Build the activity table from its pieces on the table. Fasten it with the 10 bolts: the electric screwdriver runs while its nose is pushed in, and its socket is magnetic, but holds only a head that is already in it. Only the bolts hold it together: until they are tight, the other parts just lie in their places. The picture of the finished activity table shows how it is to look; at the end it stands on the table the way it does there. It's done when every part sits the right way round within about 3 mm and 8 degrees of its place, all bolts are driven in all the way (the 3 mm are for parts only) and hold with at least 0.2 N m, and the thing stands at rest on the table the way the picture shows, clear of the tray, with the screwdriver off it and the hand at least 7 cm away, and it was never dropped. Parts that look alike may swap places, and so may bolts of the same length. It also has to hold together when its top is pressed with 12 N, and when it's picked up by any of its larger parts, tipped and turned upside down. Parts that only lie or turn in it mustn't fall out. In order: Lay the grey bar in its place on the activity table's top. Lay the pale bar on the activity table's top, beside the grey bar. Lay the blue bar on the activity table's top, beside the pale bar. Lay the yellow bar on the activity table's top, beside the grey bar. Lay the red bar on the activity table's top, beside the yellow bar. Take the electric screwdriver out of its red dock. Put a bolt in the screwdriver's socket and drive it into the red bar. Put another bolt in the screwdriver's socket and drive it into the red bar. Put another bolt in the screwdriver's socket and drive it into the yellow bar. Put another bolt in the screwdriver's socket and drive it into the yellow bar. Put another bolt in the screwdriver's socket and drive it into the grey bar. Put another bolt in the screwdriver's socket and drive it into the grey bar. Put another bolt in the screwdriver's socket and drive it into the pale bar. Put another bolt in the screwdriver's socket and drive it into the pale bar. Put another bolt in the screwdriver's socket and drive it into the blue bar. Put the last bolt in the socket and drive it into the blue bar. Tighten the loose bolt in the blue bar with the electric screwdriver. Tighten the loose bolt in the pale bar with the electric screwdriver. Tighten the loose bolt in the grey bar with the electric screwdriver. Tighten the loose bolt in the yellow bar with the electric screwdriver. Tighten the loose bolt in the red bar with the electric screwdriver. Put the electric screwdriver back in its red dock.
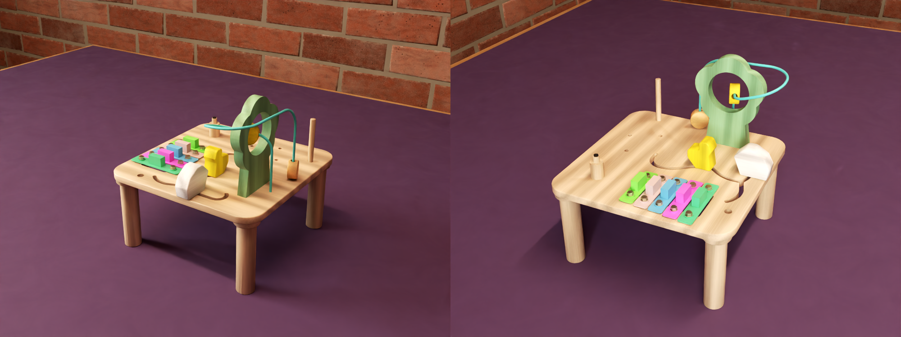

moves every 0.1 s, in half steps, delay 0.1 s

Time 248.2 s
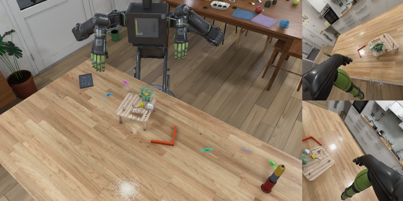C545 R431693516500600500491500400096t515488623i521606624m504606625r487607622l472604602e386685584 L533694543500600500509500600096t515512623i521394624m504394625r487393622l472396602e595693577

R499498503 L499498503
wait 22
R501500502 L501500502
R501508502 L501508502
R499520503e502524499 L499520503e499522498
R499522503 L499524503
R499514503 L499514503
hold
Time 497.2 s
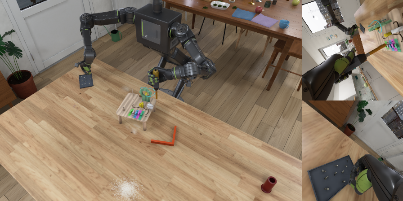C545 R377774591514599495429514569000t518540606i519553607m506544569r490541562l479539556e381697647 L491693470422536449554497416000t563403579i521458585m506469566r489469564l472460570e575713524

R512478492494524471500 L442460568501518506500i500502496e472498489
R515478490494524471500e501498497 L436480573501516506500
R520478490496524471500 L435492576500514504500e476516497
R519478488496524471500e500500496 L434494578499514507500l500500498
R520484490496522471500 L432504577500516504500
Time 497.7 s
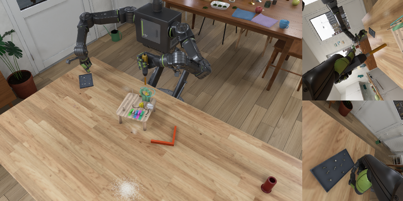C545 R382767587537591483453534582000t518540606i519553607m506544569r490541562l479539556e381697648 L475683488413531461541500409000t563403579i521459584m506469566r489470563l472460570e567712521

R520476486494524471500 L433492577500516504500
R521482489498524470500 L433494577499516503500e455506496
R521484489498522470500 L433494575499514503500
R520482487496522471500 L434496574499514503500
R521482489498522470500 L435498576499516503500
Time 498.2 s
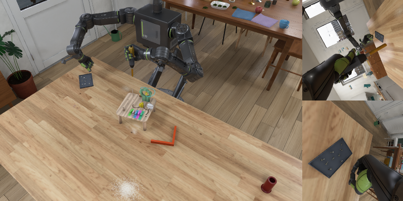C545 R388762583556578471483545588000t518540606i519553607m506544569r490541562l479539556e381698648 L456683508408528474528501404000t563403579i521459584m506469566r489470563l472460570e556716520

R521478489500522469500 L438496576498516501500e445500499
R522478491500522469500 L439496578498514501500m500500496
R522478491498520470500 L438494576498514501500
R521478489498520470500 L436496577498516501500i500501496
R520480487500520469500 L436498577497514499500e436490506
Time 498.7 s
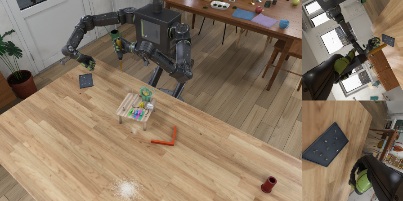C545 R394756579568559457515547587000t518540606i519553607m506544569r490541562l479539556e381701648 L438683529404526486514500401000t563403579i521459584m506470566r489470563l472460570e540717520

R521480485500520469500 L434504578496514497500
R523480488499520467500 L434510578496514497500
R524480490499520467500 L439518574496514497500
R522482491499520467500 L449526562495514498500
R523482488499518467500 L459538548495514498500
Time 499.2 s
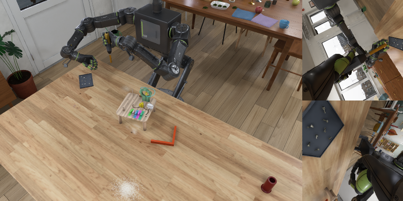C545 R399750575573538443544538582000t518540606i519553607m506544569r490541562l479539556e382706649 L419686550404527498501497400000t563403579i521459584m506470566r489470563l472460570e522716523

R525482487499518467500 L471552535496512497500e474516515
R527480486499518467500 L480558526495510496500
R528480488499518467500 L487562522495510496500
R528480488499516467500 L491556518495508496500
R528482488497516468500 L494546514496506497500
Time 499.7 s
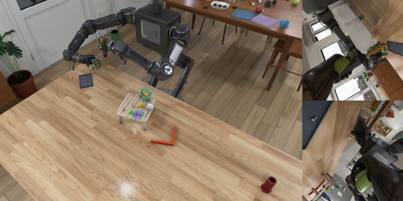C545 R405745571570515431566521572000t518540605i519553607m506544569r490541562l479539556e382712653 L410701560405530508490492401000t563403579i521459584m506470566r489470563l472460570e515721527

R527482486497518468500 L496530511496504497500
R526480485497516468500
R525480478496512475500
R528486470497506486500
R524492472
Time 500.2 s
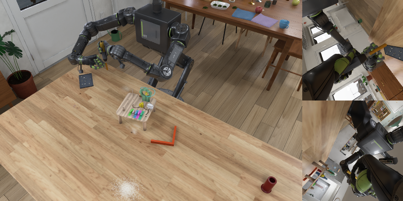C545 R411740566561495421579501561000t518540605i519553607m506544569r490541562l479539556e383719656 L409708562405531510486490401000t563403579i521459584m506470566r489470563l472460570e514724529

R515496486 L502498499
R505496497 L503498501
hold
hold
hold
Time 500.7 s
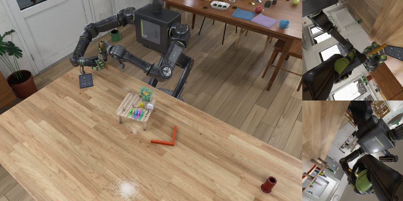C545 R414739562560493421580500561000t518540605i519553607m506544569r490541562l479539556e384720654 L409708562406531510486490401000t563403579i521459584m506470566r489470563l472460570e514724529

hold
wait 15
R509504500504500503500 L504496503500502500500
R514512497510498506500 L502496504500506500500
R520520494514498511500 L502496504500508500500
R524522494515498512500 L504496503500506500500
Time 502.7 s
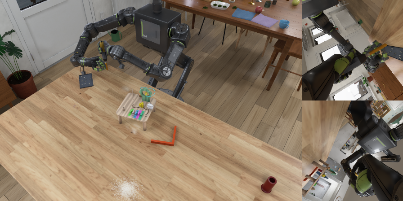C545 R415741562561498421579500561000t518540605i519553607m506544569r490541562l479539556e384719653 L409708563406531513484490402000t563403579i521459584m506470566r489470563l472460570e513724529

R527520495513498512500 L504496503499504498500
R527512495511498508500
R527504495506498504500
R527498495 L504498500500500500500
R519496497
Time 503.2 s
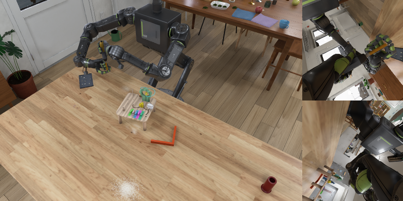C545 R422746560562510422578499562000t518540605i519553607m506544569r490541562l479539556e384718652 L409708563406531515481490402000t563403579i521459584m506470566r489470563l472460570e512724530

hold
R503496501
R501496502 L503496501
hold
hold
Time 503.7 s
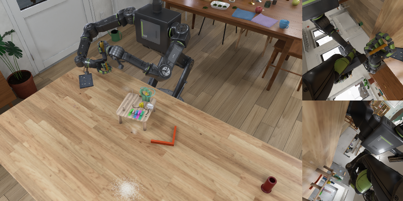C545 R423745560562510422578499563000t518540605i519553607m506544569r490541562l479539556e384718652 L409708563406531515481490402000t563403579i521459584m506470566r489470563l472460570e512724530

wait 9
R502492499
R500488500
R500486500499498503500
R500490500
R502492499500500500500
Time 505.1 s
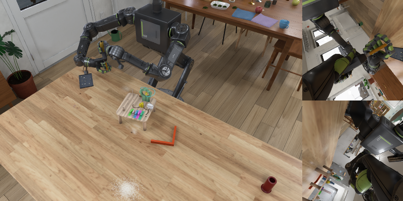C545 R423743560563510423578500563000t518540605i519553607m506544569r490541562l479539556e384718652 L409708563406531515481490402000t563403579i521459584m506470566r489470563l472460570e512724530

R504492500e499492498
hold
R501496502
R501498502
hold
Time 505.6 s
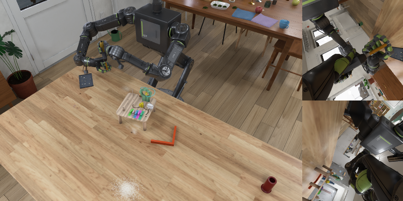C545 R423743560563510423578500563000t518540606i519553607m506544569r490541562l479539556e383716651 L409708563406531515481490402000t563403579i521459584m506470566r489470563l472460570e512724530

hold
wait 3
R504498500
R504500500
hold
R503498501
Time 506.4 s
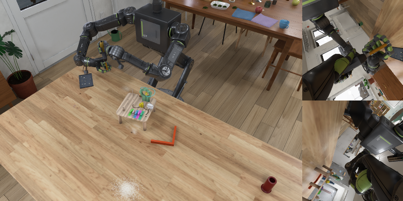C545 R423743560563510423578500563000t518540606i519553607m506544569r490541562l479539556e383716651 L409708563406531515481490402000t563403579i521459584m506470566r489470563l472460570e512724530

hold
R503496501
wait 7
R504496503
R503496501500496500500
R502496499500490500500
hold
R504498503500504500500 Lr499499496
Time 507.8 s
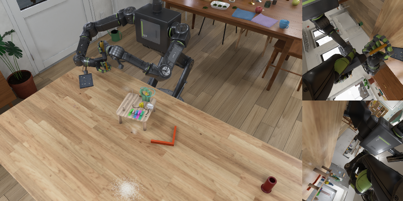C545 R423742560565510425575499566000t518540606i519553607m506544569r490541562l479539556e384716650 L409708563406531515481490402000t563403579i521459584m506470566r489470563l472460570e512724530

R506498504500514500500
R506498504500518500500
R503496501498508501500
R500496500498494501500 Li500501496m500500496
R501496497501490502500
